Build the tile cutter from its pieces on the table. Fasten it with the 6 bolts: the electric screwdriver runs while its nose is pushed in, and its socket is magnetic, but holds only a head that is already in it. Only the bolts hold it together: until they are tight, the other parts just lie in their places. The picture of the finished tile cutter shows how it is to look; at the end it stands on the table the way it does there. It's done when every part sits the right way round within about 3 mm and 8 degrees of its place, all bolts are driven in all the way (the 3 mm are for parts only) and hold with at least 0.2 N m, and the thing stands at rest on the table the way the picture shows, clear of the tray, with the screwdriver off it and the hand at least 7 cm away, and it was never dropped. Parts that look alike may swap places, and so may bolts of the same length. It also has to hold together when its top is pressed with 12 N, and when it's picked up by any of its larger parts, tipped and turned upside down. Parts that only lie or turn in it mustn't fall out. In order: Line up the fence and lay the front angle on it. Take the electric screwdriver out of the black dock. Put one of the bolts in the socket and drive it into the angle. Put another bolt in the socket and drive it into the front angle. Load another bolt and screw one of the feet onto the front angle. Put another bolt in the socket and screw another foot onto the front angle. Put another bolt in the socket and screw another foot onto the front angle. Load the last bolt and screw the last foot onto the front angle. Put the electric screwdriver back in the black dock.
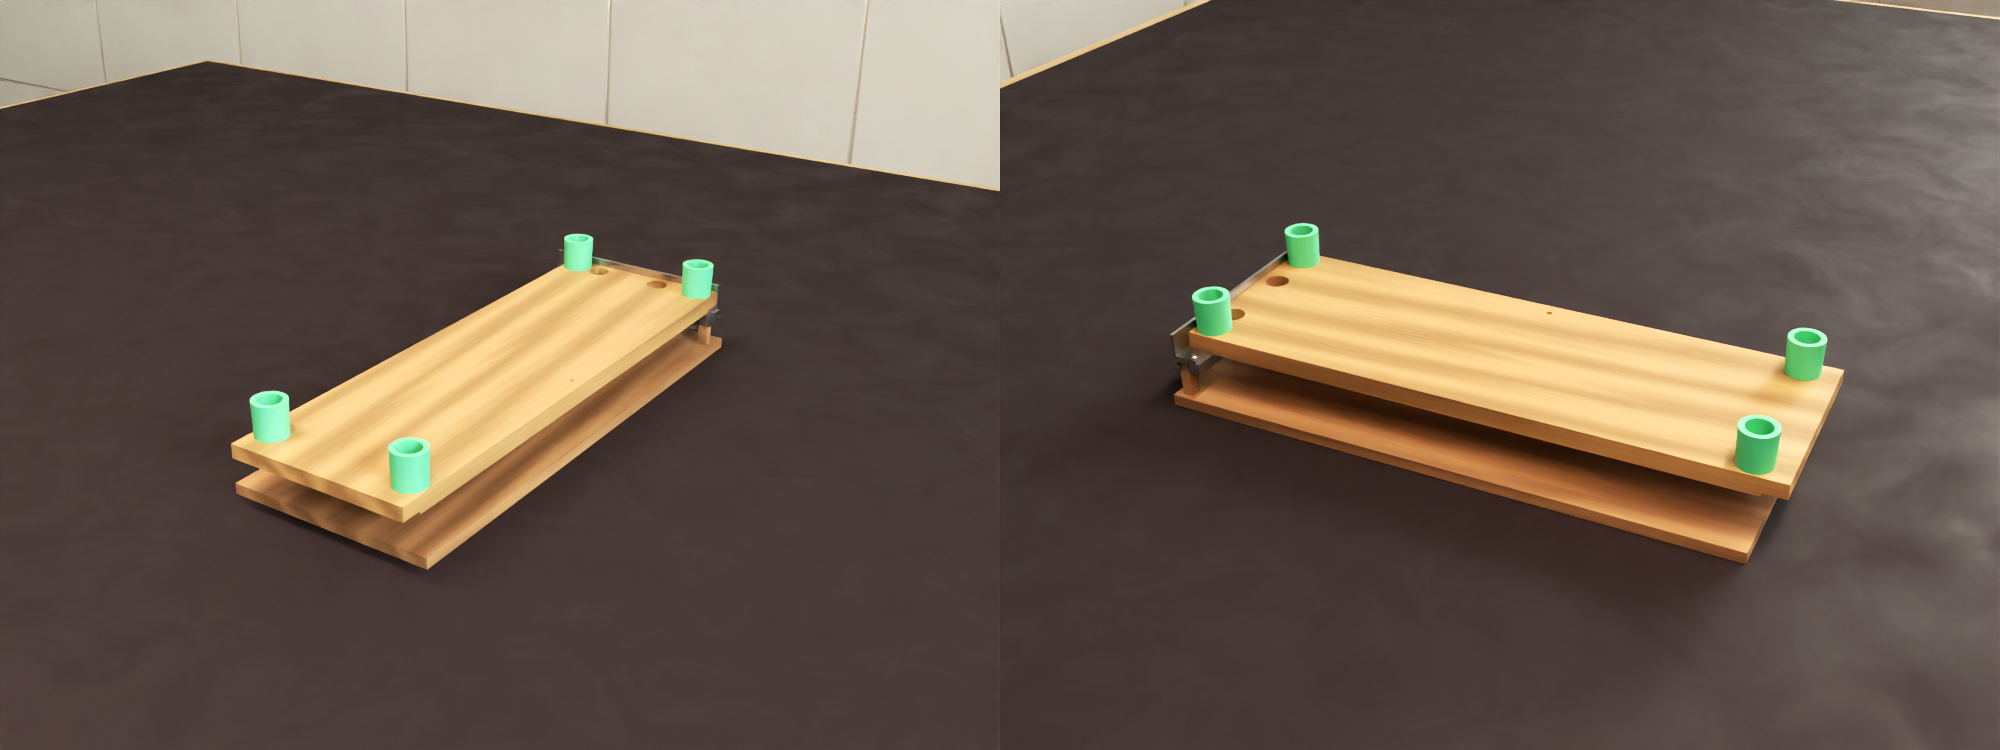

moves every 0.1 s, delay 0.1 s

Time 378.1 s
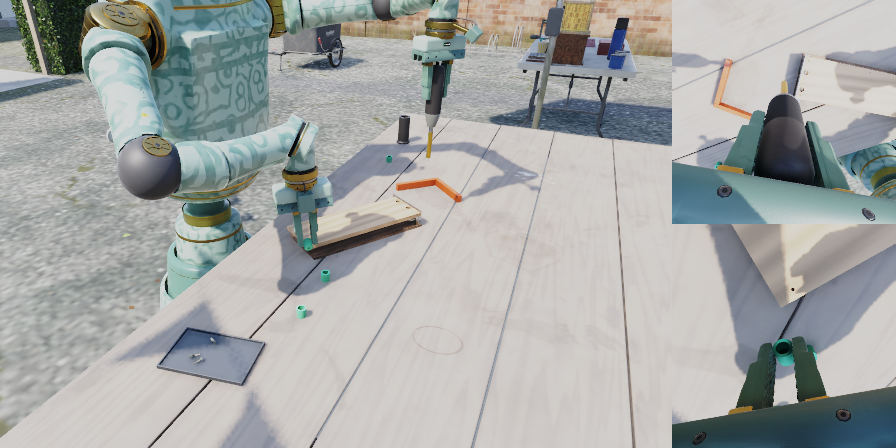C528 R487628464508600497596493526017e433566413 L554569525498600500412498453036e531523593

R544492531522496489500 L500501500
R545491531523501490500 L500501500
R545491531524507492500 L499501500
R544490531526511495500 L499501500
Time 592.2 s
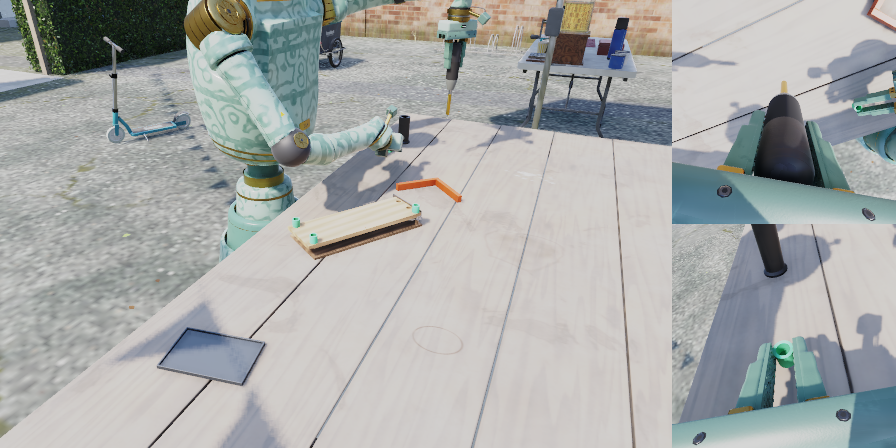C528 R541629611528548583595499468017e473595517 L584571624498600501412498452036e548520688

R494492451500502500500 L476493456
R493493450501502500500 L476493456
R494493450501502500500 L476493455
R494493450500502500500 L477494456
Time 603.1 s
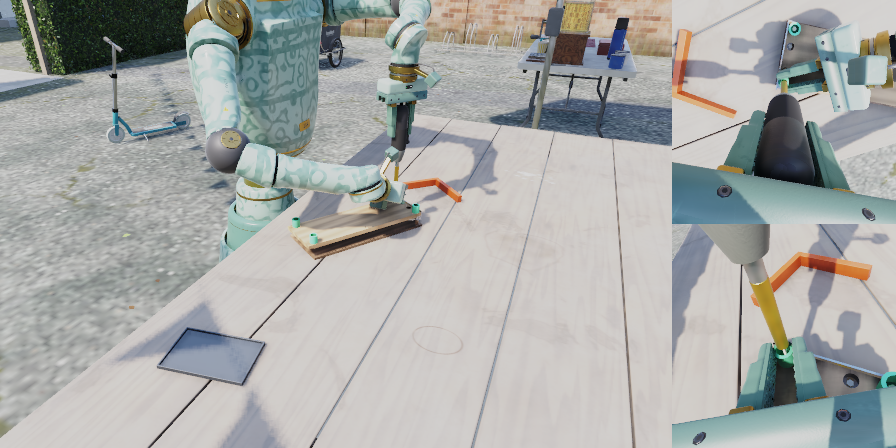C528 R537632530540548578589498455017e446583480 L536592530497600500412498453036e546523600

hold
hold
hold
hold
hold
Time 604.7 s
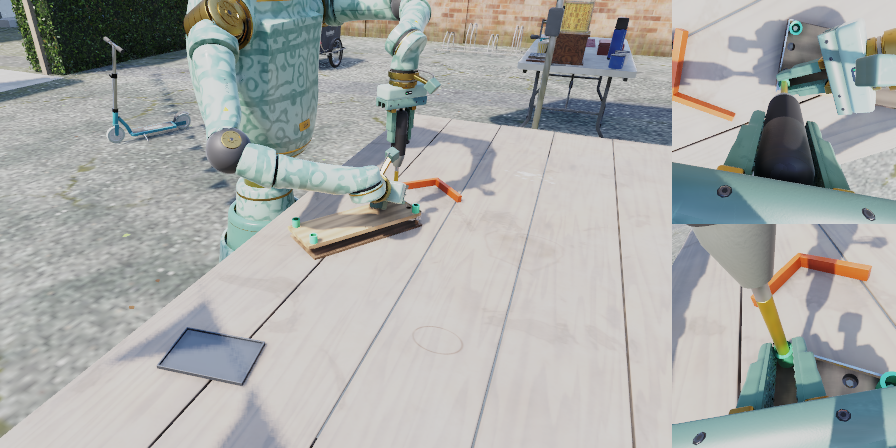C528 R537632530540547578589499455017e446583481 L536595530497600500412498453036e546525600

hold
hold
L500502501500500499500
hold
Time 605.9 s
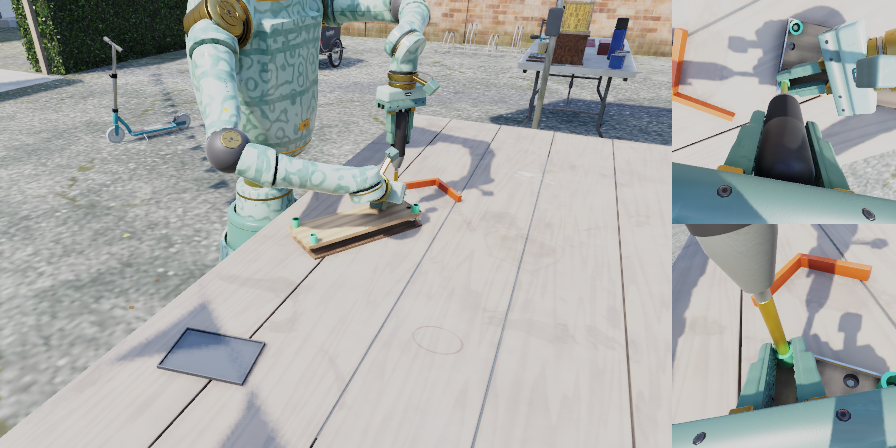C528 R537632530540547578589499455017e446583481 L536596530498600501412498453036e546527600

hold
L500503500
hold
L500504500
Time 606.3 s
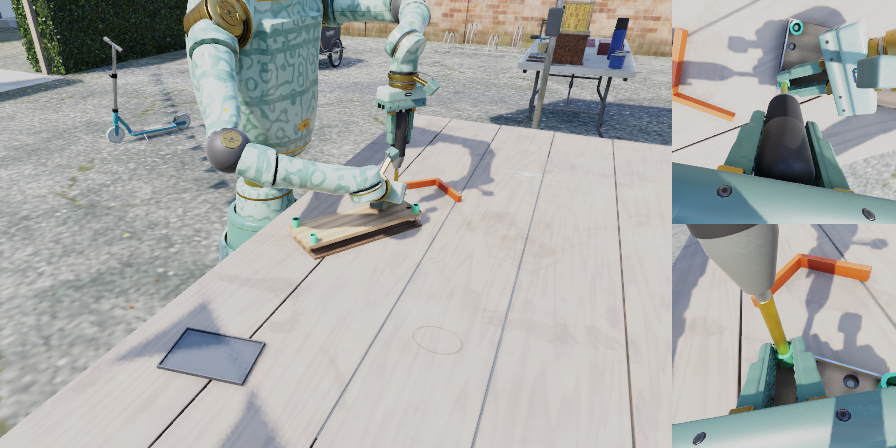C528 R537632531540547578589499455017e446583481 L536596530498600501412498453036e546527600

hold
hold
hold
hold
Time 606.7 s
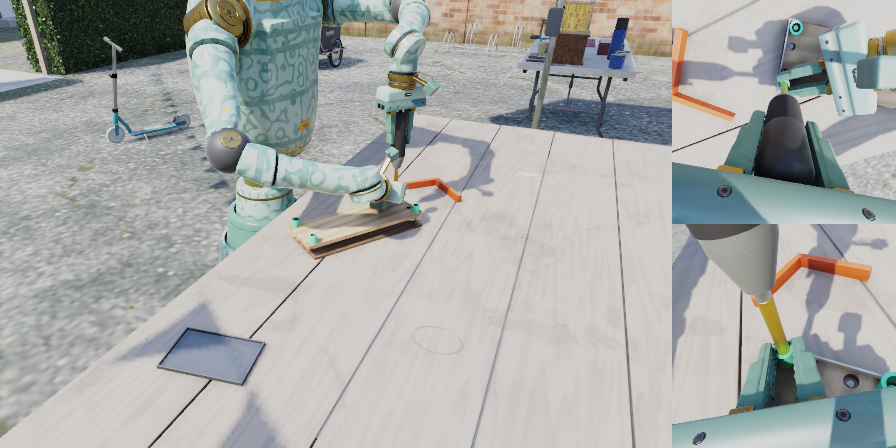C528 R537632530540547578589499455017e446583481 L536596530498600501412499453036e546527600

hold
hold
hold
R501500499
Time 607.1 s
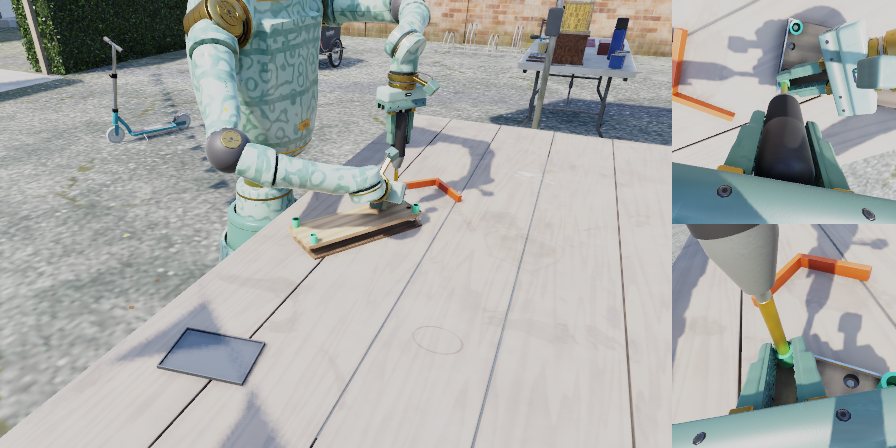C528 R537632530540547578589499455017e446583481 L536596530498600501412498453036e546527600

hold
R501500500
hold
R500499501
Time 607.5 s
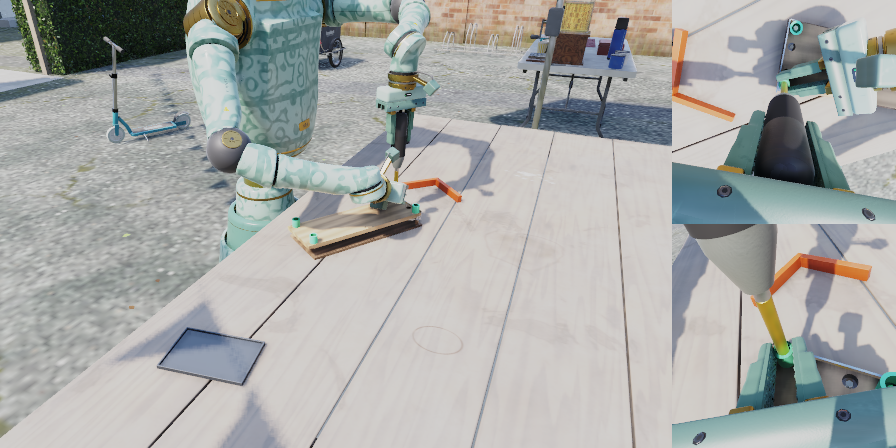C528 R537632530540547578589499455017e446583481 L536596530498600501412499453036e546527600

hold
hold
R499499501500500500500
R499500500
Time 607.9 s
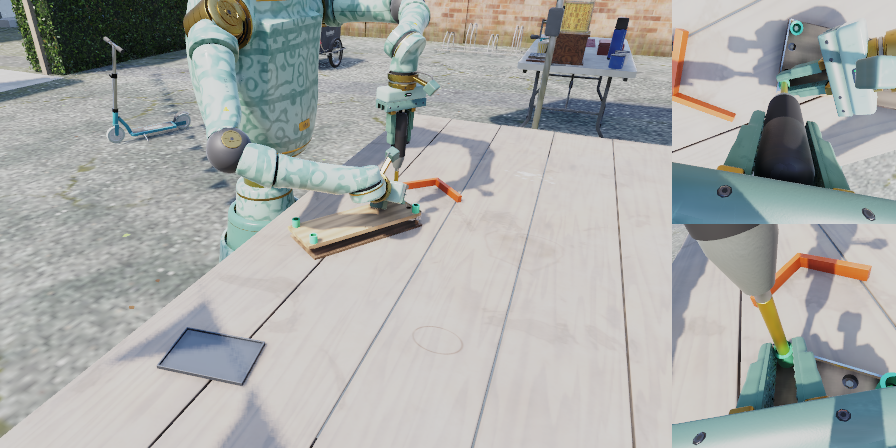C528 R537632530540548578589499455017e446583481 L536596530498600501412499453036e546527600

hold
R499500499
hold
R500500499
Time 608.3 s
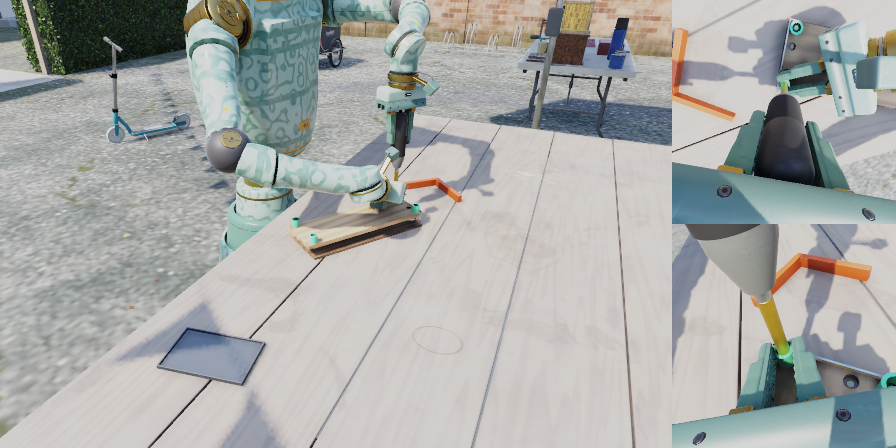C528 R537632530541547578589499455017e446583481 L536596530498600501412499453036e546527600

R501500499
hold
hold
R500499501
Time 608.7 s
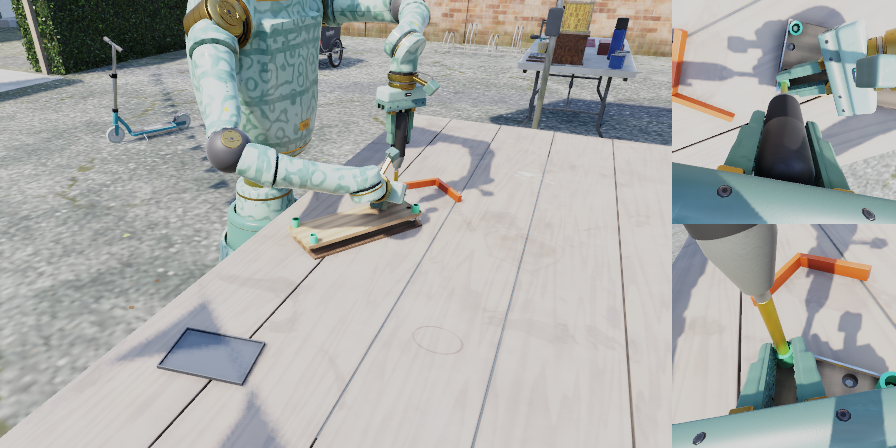C528 R537632530540548578589499455017e446583481 L536596530498600501412498453036e546527600

hold
L500504501
hold
hold
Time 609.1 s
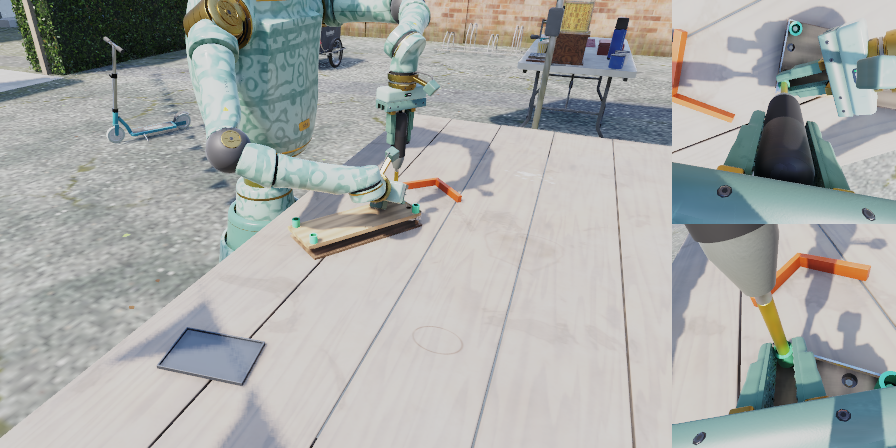C528 R537632530541548578589499455017e446583480 L536597530498600500412498453036e546527600

hold
hold
L500504501
hold
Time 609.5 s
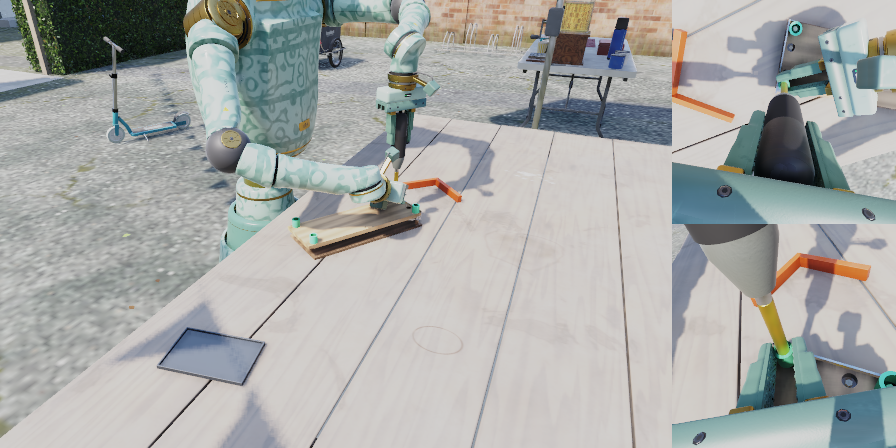C528 R537632530540548578589499455017e446583480 L536597530498600500412498453036e546527600

hold
hold
L500504501
hold
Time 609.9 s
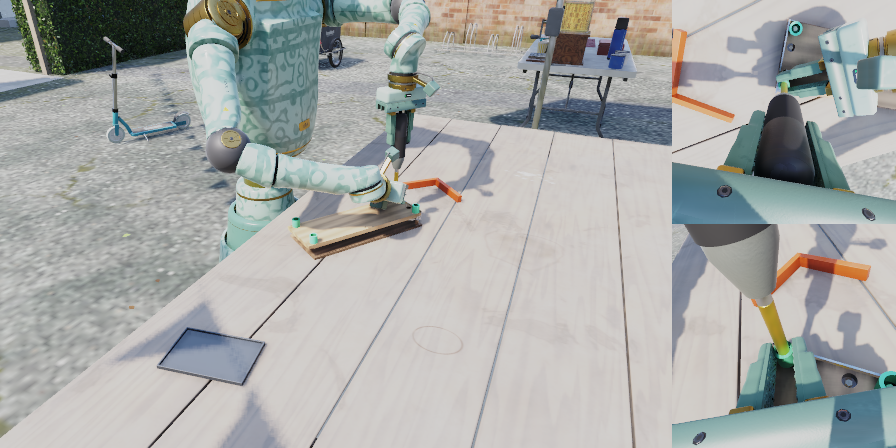C528 R537632530540548578589499455017e446583480 L536597530498600500412498453036e546528600

hold
hold
hold
L500504502
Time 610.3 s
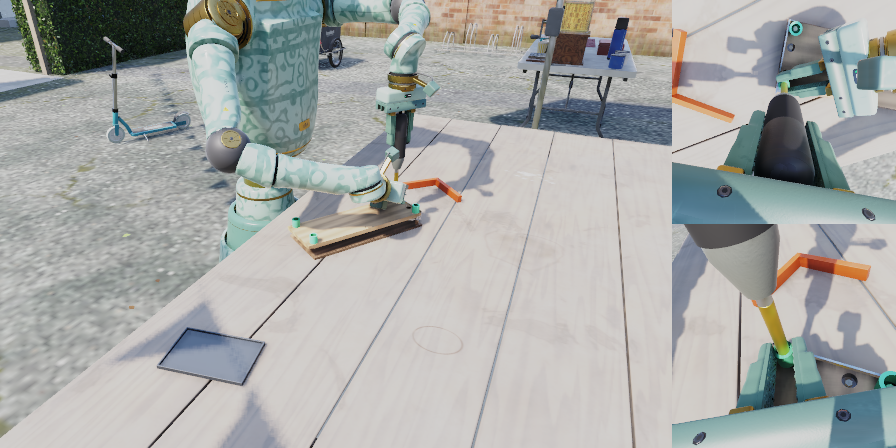C528 R537632530541548578589499455017e446583481 L536597530498600500412498453036e546528600

hold
hold
L500504501
hold
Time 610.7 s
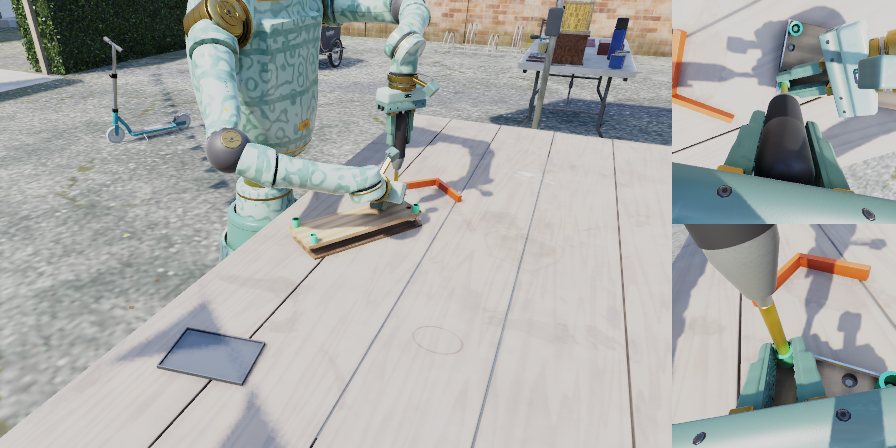C528 R537632530540548578589499455017e446583480 L536597530498600500412498453036e546528600

hold
hold
hold
L500504501
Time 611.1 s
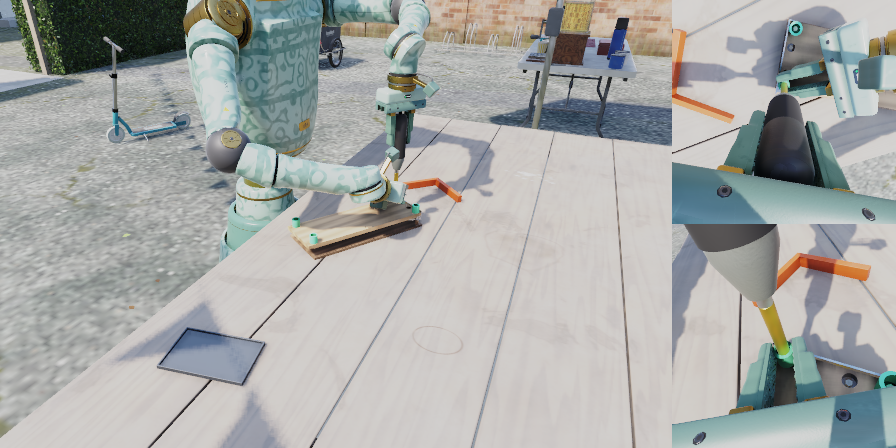C528 R537632530540548578589499455017e446583480 L536597530498600500412498453036e546528600

hold
hold
hold
hold
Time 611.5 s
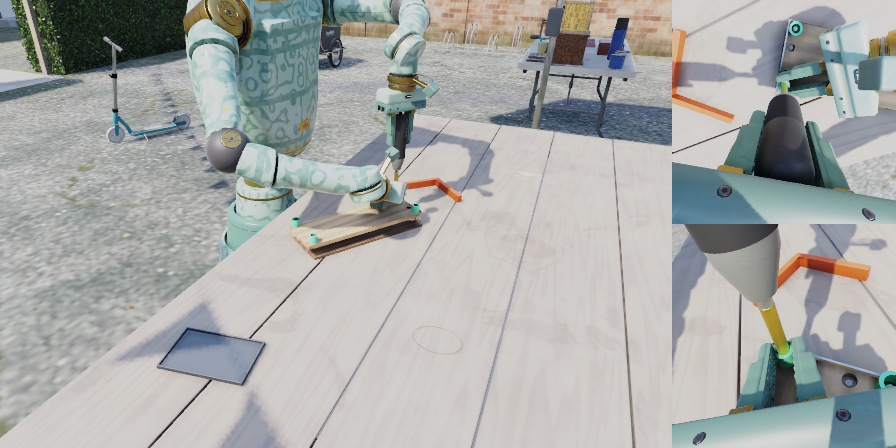C528 R537632530541548578589499455017e446583480 L536598530498600500412498453036e546528600

L500504501
hold
hold
hold
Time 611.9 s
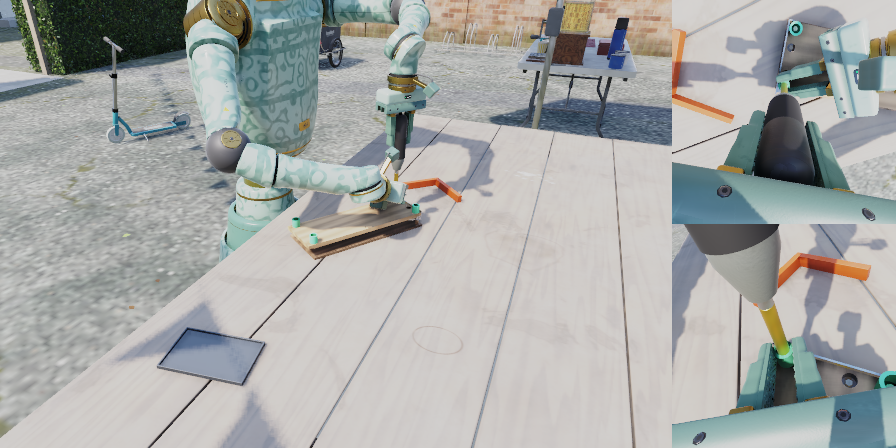C528 R537632530540548578589499455017e446583481 L536598530498600500412498453036e546528600

hold
hold
L500504501
hold
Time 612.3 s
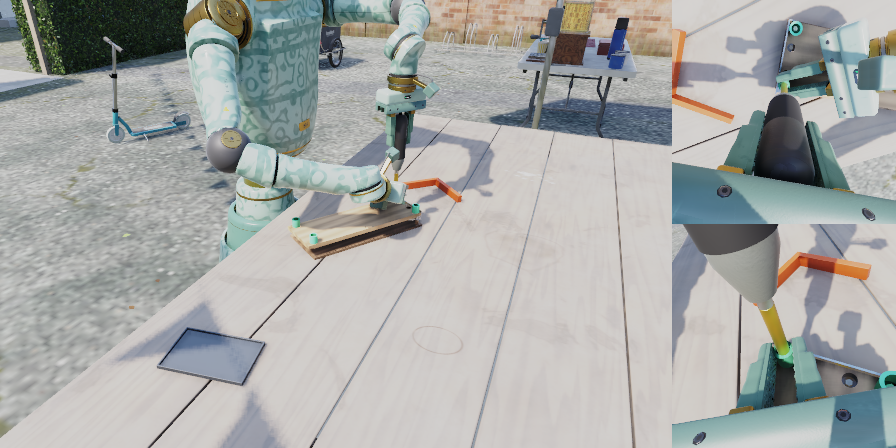C528 R537632530540548578589499455017e446583480 L536598530498600500412498453036e546528600

hold
hold
hold
hold
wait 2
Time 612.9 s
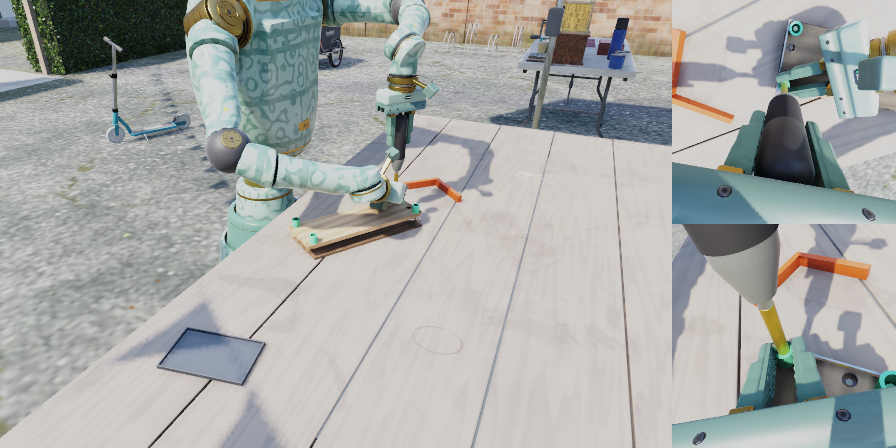C528 R537632530540548578589499455017e446583481 L536598530498600501412499453036e546528600

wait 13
L500501502
L500499502
R500500501 L500496501
L500492501
R500501500 L500488501
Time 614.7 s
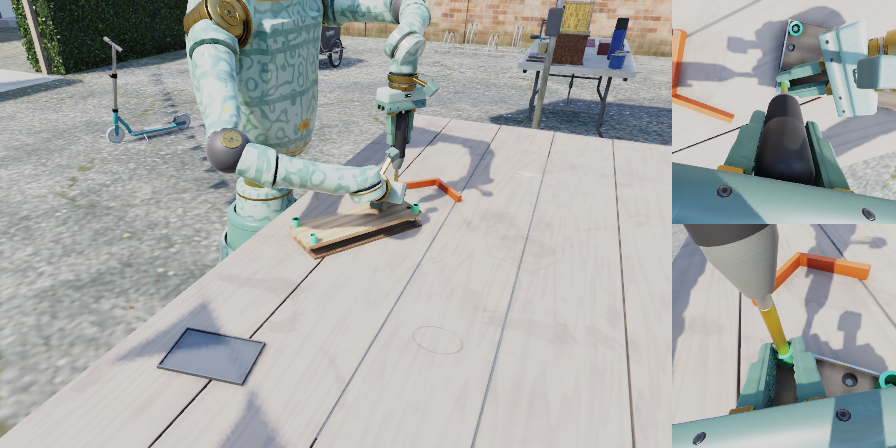C528 R537632530540548578589499455017e446583481 L536597530498600500412498453036e546527600

L500483501
R500500500 L500482500
L500482500
R500501500 L500485500
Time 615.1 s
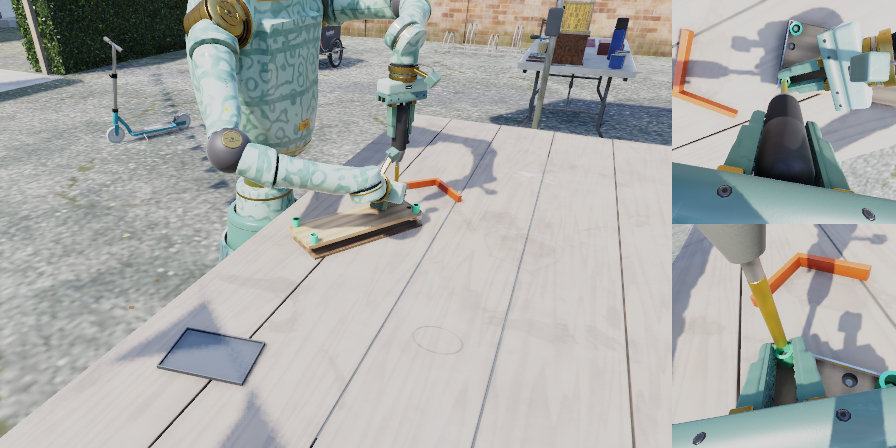C528 R537632530540547578589499455017e446583481 L536591530498600501412499453036e546524601

L500489500
L499495500
hold
hold
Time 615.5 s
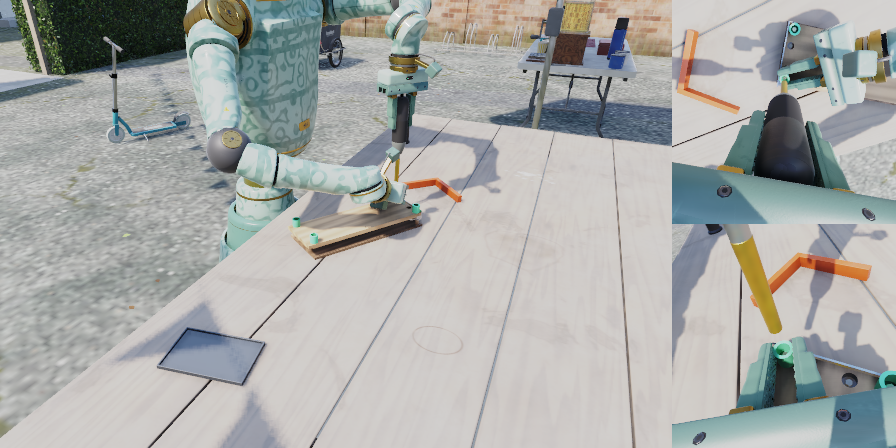C528 R537632530540547578589499455017e446583481 L536587530498600501412499453036e546522601

hold
hold
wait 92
R500501500499500500517
hold
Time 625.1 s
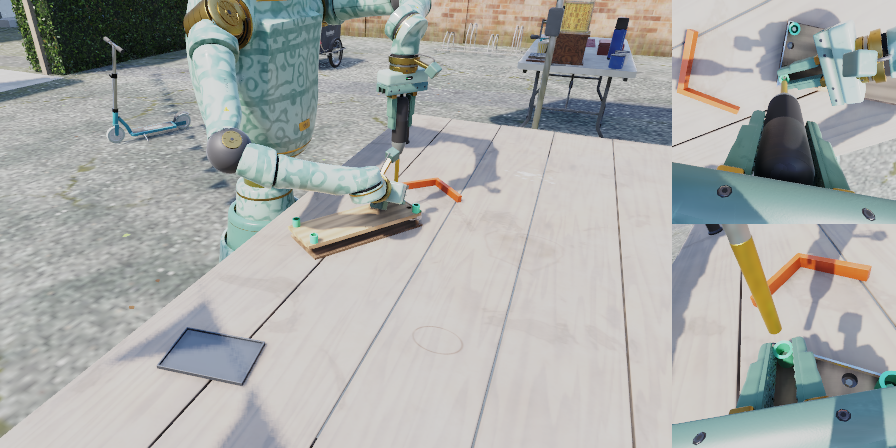C528 R537632530540547578589499455017e446584481 L536587530498600501412499453036e546522601

R500501500
hold
L500498501
R499498499 L502495503
R499494498 L503492506
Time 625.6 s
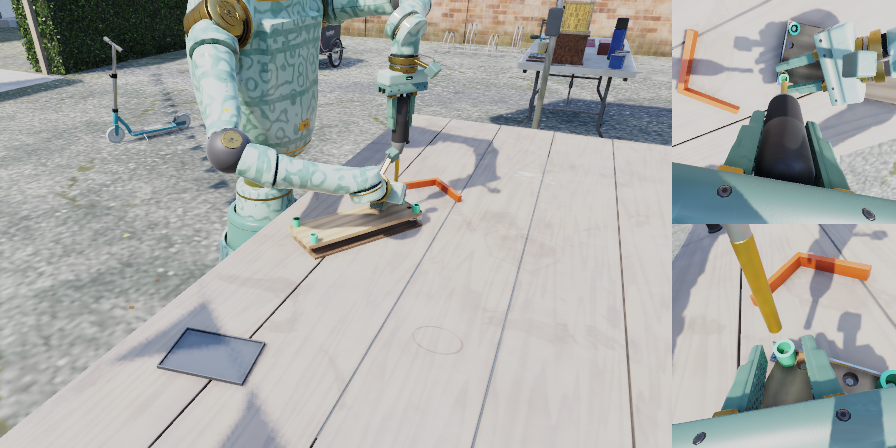C528 R537632530540548578589498455033e446583481 L536587530498600501412499453036e546522601

R497486495 L505488513
R495480492 L507485520
R494478490 L508485529
R495479490 L508487537
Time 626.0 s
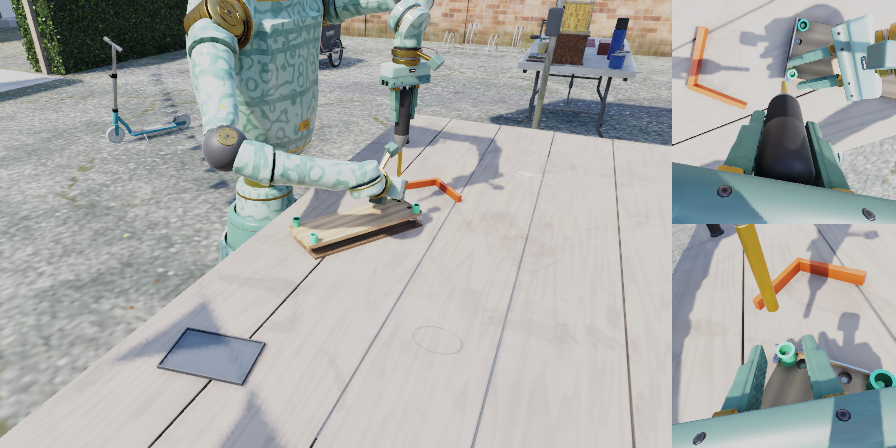C528 R536627528540548578589498455034e444581478 L538583535498600501412499453036e549518606

R495481490 L508490544
R495483489 L507492548
R495485489 L506493550
R495485489 L505493550
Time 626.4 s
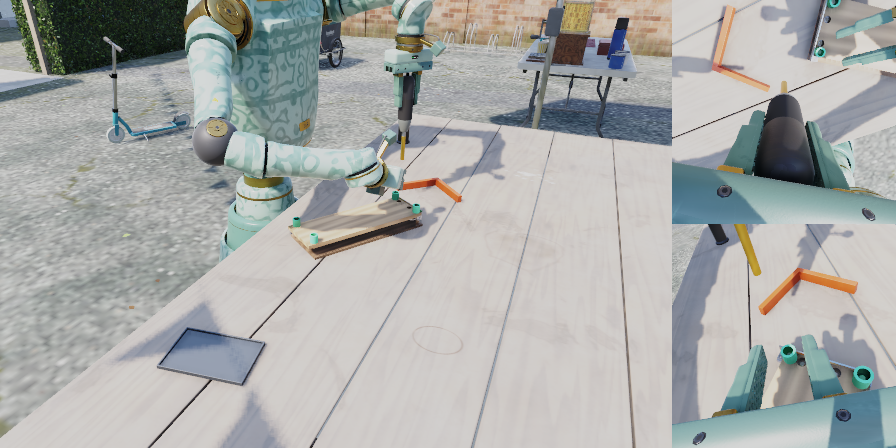C528 R534619523541548578589498455034e441576474 L542579553498600500412499453036e556514623

R495485489 L505493550
R495485489 L506493549
R495485489 L506493550
R495485489 L506493550
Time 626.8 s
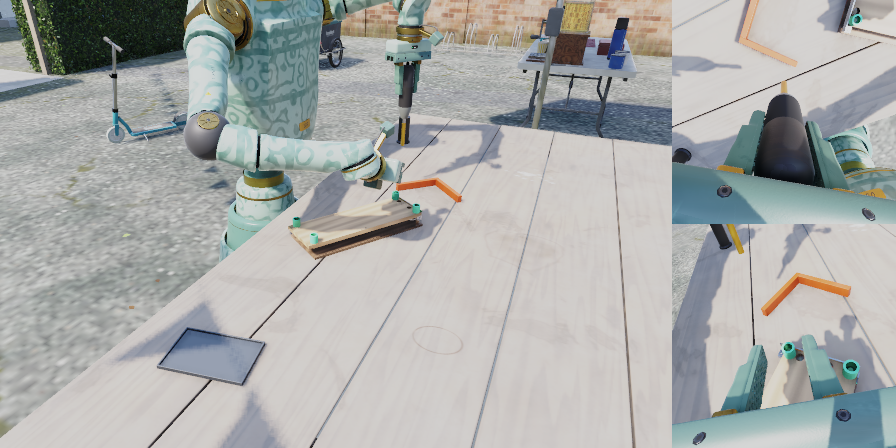C528 R532613518541548578589498455034e439572471 L544577573498600500412499453036e559512644

R495485489 L506493549
R496485488 L506493550
R496485488 L506493550
R495485489 L506493550
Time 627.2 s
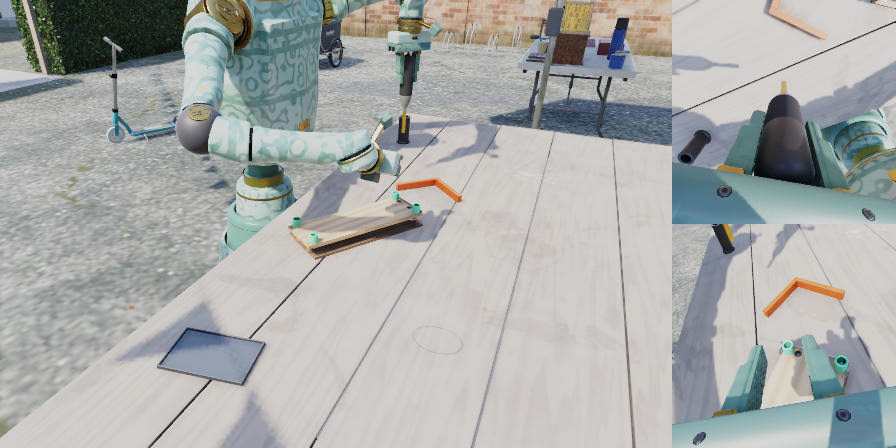C528 R530607513541548578589498455034e436568468 L547574594498600500412498453036e556512666

R495486489 L506493550
R495486489 L506494550
R495485489 L506494551
R495484490 L506493551
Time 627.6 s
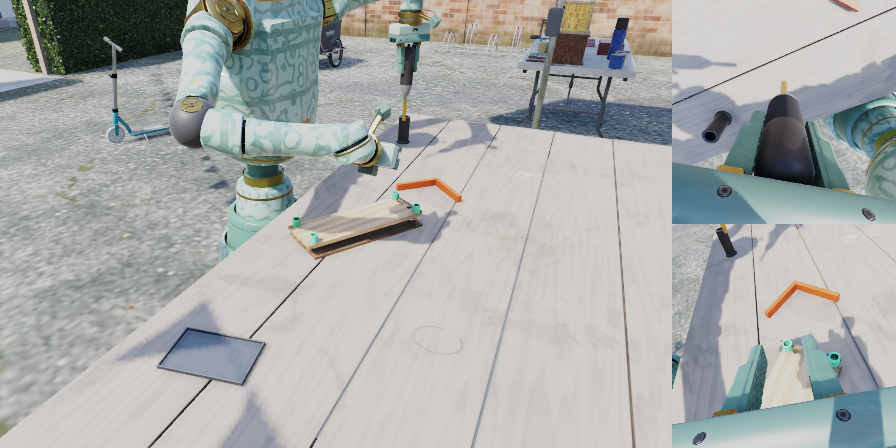C528 R529601509540548578589498455034e434565466 L549572613498600500412498453036e547515688

R495486490 L506493550
R496488490 L506493550501499501500
R497494492 L506493550
R498499495 L507493549
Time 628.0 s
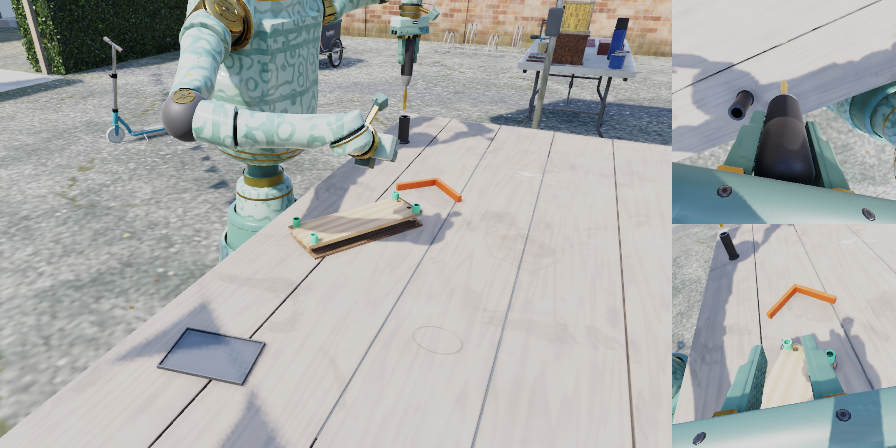C528 R527595504540548578589498455034e432561465 L552570636498600500412498453036e533522706

R499505498 L507494549
R499510499 L506495548
R499512500 L505500541
R499512500 L504507531
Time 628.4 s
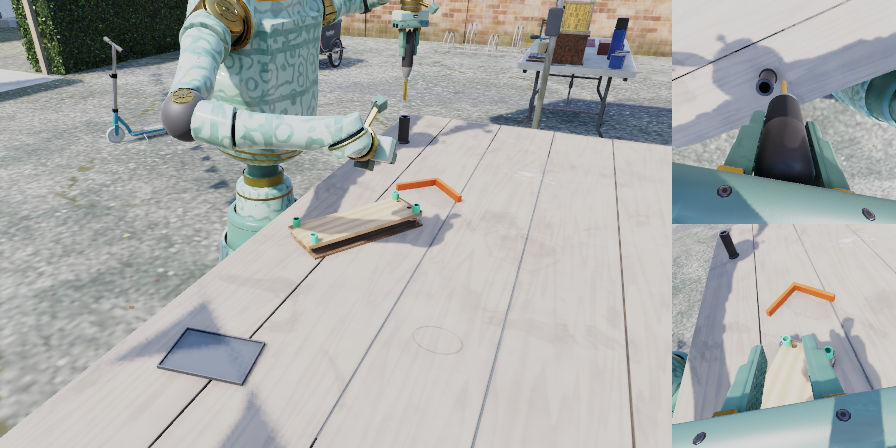C528 R526597503540548578589498455034e432562465 L555567657498600500412498453036e519531716

R500512500 L503515518
R500511500 L501521508
R500508500 L500519502
R499505500 L499513501e497507501
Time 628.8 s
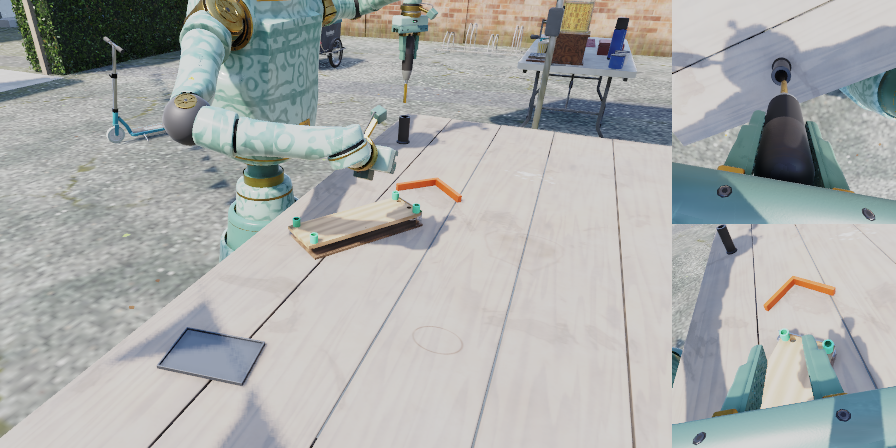C528 R526602503540548578589498455034e433564466 L556574666498600501412498453036e512536719

R499502500 L499505500
hold
L500498500
hold
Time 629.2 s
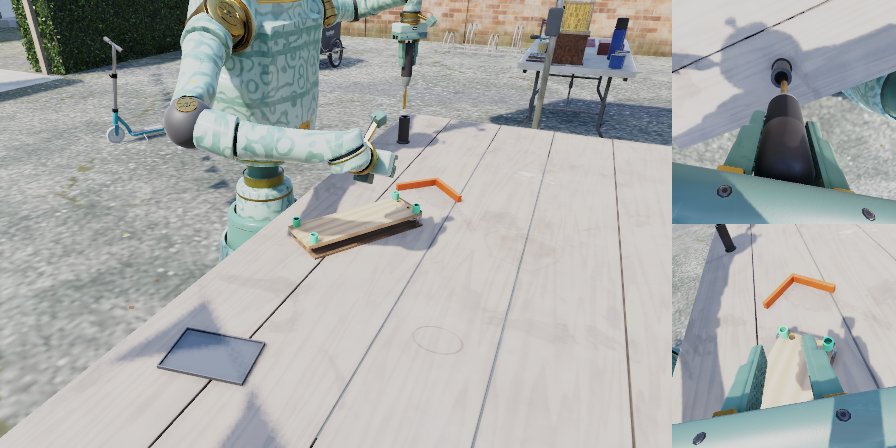C528 R526603503540548578589498455034e433565466 L556577666498600501412498452036e511538719

hold
hold
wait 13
L500500500
L501502500
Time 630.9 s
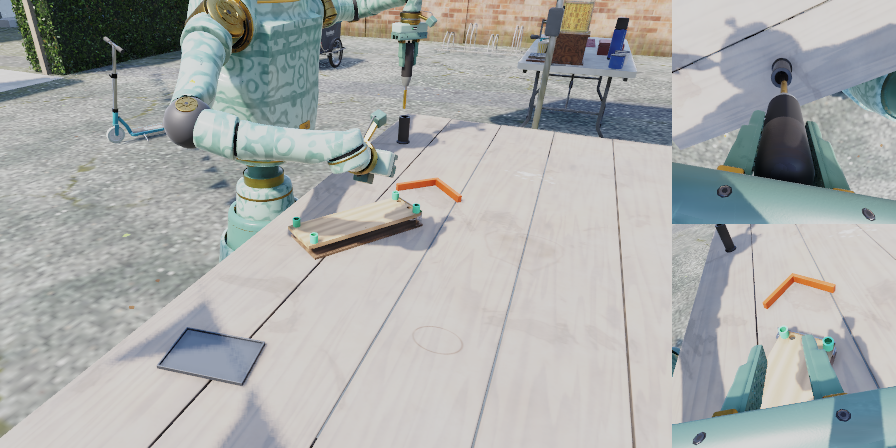C528 R526603503540548578589498455034e433565466 L556578666498600501412498453036e511537719

L502506501
L502509501
L501511501
L501511501
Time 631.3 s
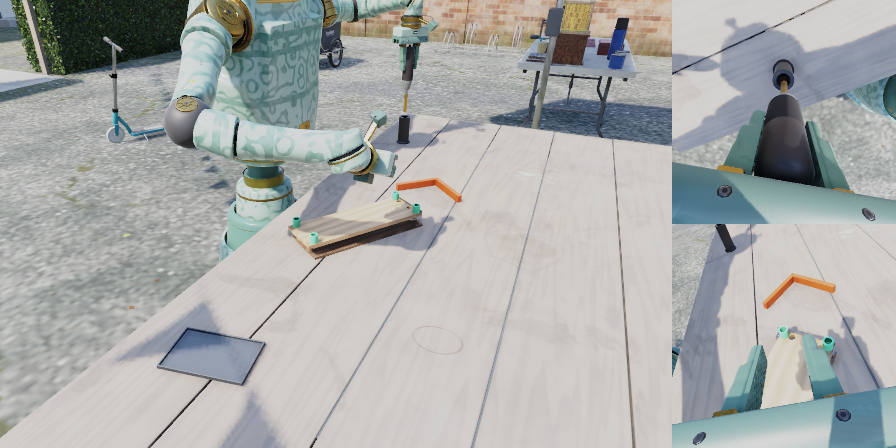C528 R526603503540548578589498455034e433565466 L557581666498600501412498453036e511538719

L500512501
L500513501
L499516500
L500518500e497506500
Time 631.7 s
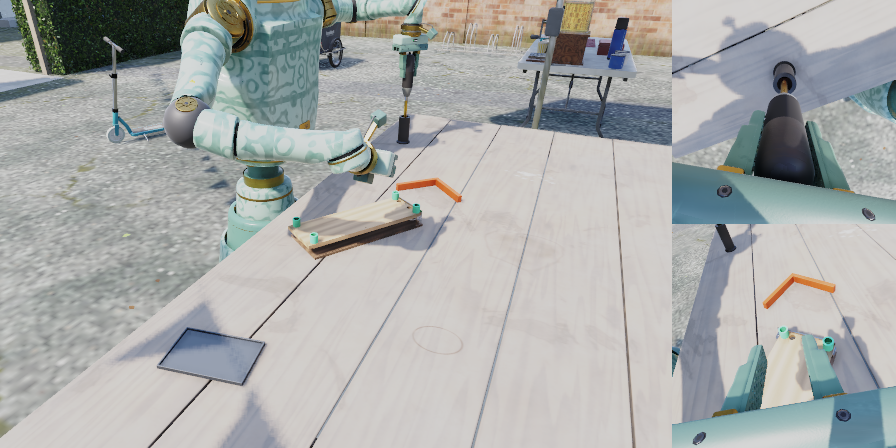C528 R526603503540548578589498455034e433565466 L558587666498600501412498453036e510538720

L499520500
L499523500499501499500
L498525500e499498501
L500523500500500500500
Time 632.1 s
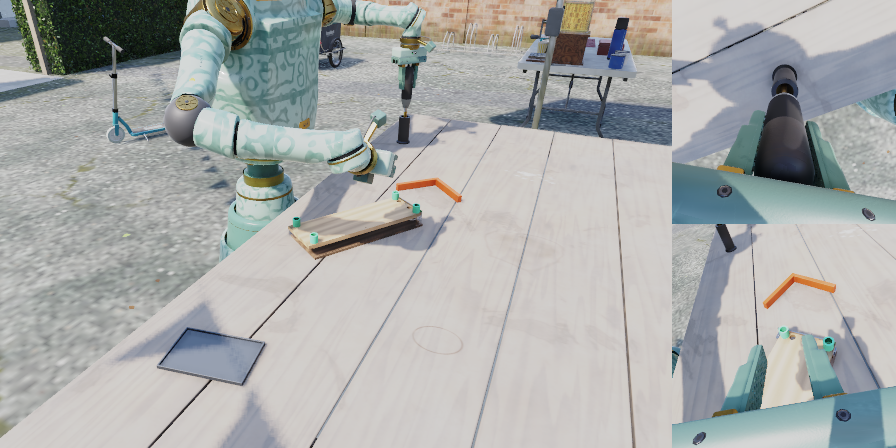C528 R526603503540548578589498455034e433564466 L558598666498600500412498453036e509540720

L500518500
L500511500
L499504500
L499500500
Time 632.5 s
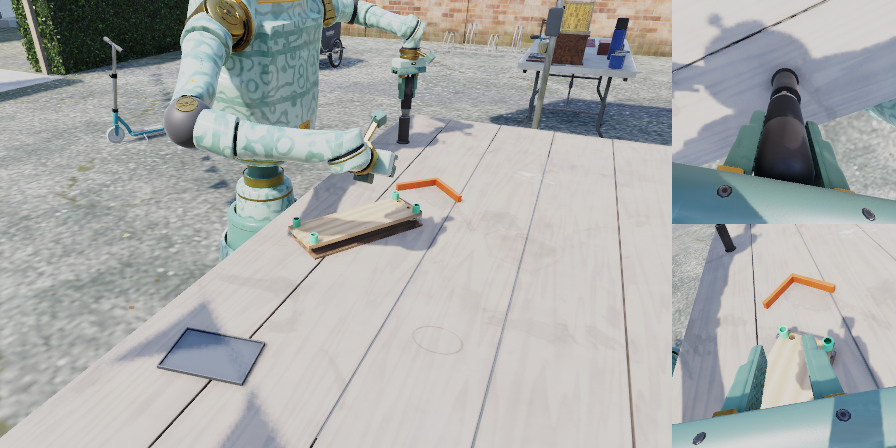C528 R526603503540548578589498455034e432565466 L558605666498600501412498453036e510539719

hold
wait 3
L500499500
L500500500
L499502500e502495500
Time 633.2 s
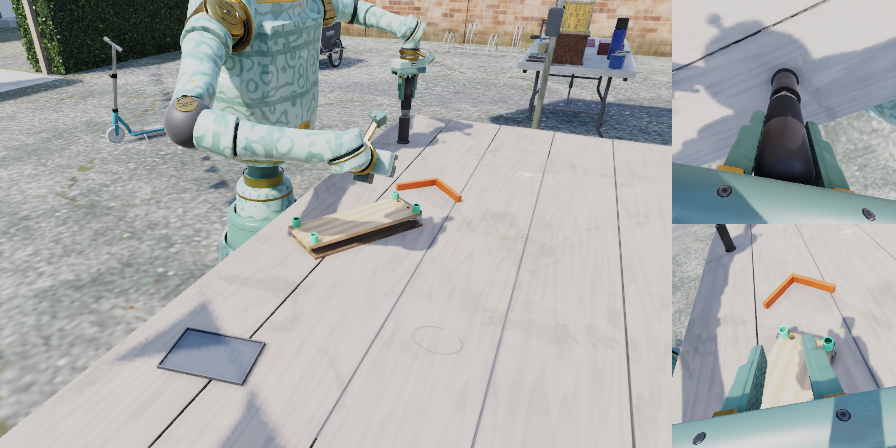C528 R526603503540548578589498455034e433565466 L558605666498600501412498453036e510539720

L499503500
L500503500
L500498500
hold
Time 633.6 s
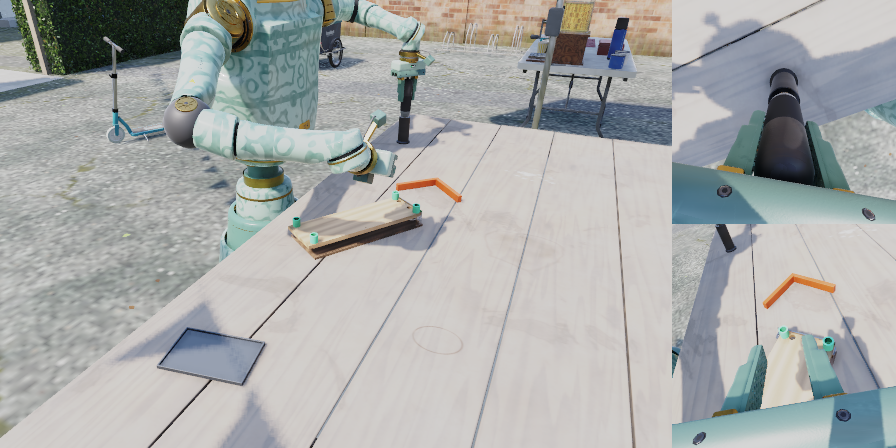C528 R526603503540548578589498455034e433565466 L558606666497600500412498453036e511538719

L500498500
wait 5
L500500500500500500526
hold
hold
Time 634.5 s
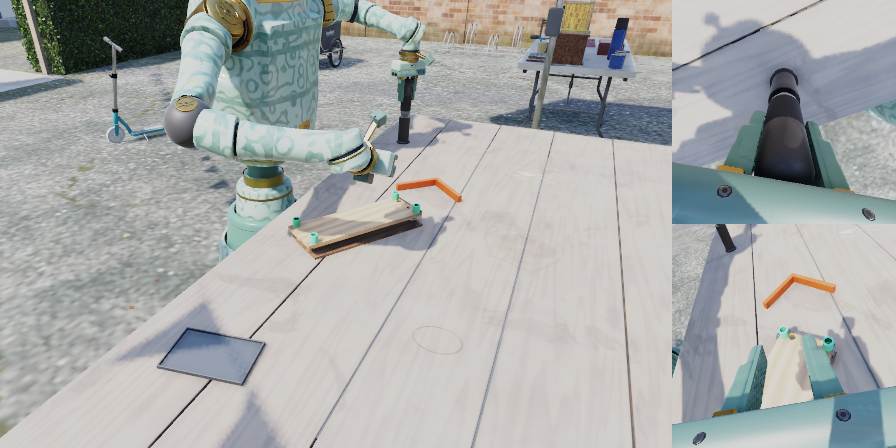C528 R526603503540548578589498455034e433565466 L558606666497600501412498453036e511538719

L501499500
hold
hold
L499498500
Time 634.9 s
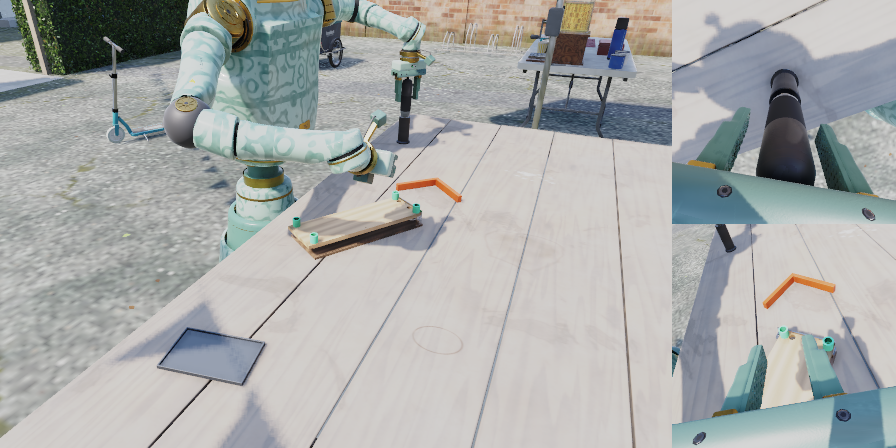C528 R526603503540548578589498455034e433565466 L558606666498600501412498453062e511537719

L499494500
L499487501
L499477501
L499469500
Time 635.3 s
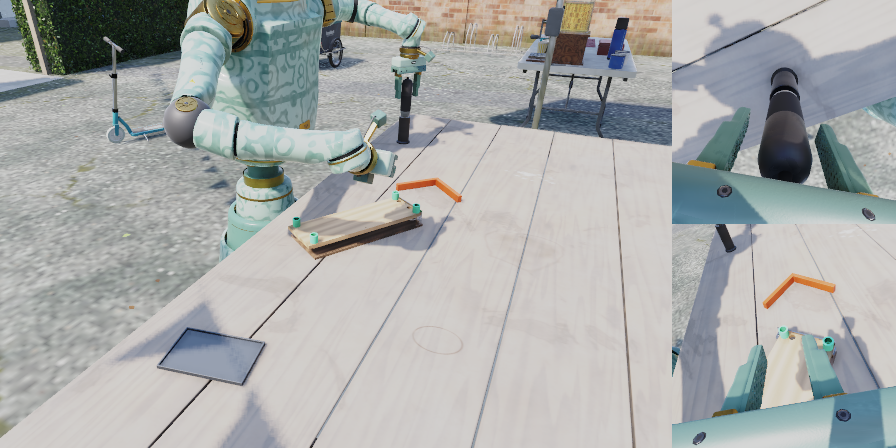C528 R526603503540548578589498455034e433565466 L558604666498600500412498453062e510538720

L499465500
L500464500
L500464500
L500468500
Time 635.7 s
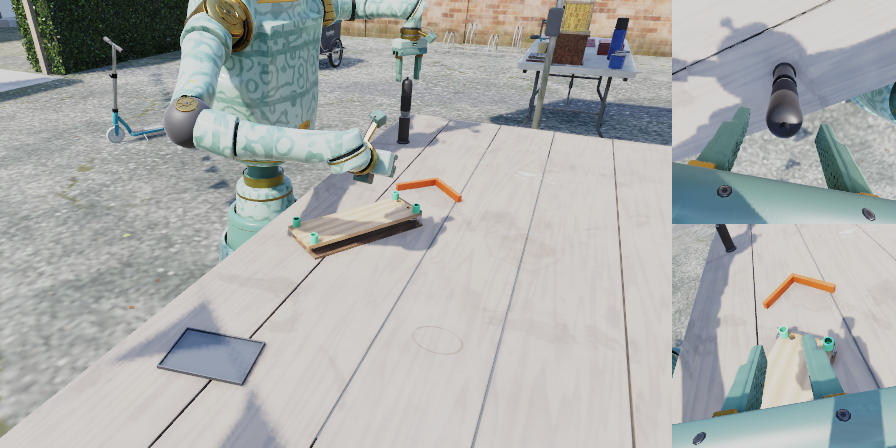C528 R526603503540548578589498455034e433565466 L558588666498600500412498453062e509537720

L500476500
L500486500
L500494500500500500500
hold
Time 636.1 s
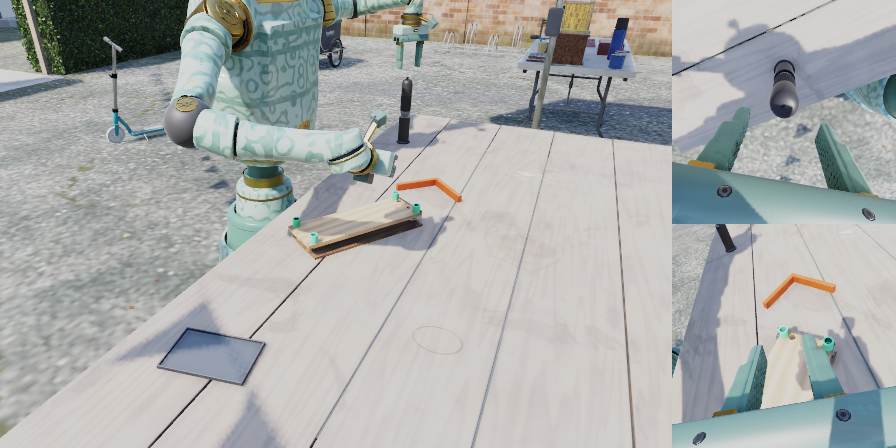C528 R526603503540548578589498455034e433565466 L558579666498600500412498453062e511535720

hold
hold
hold
hold
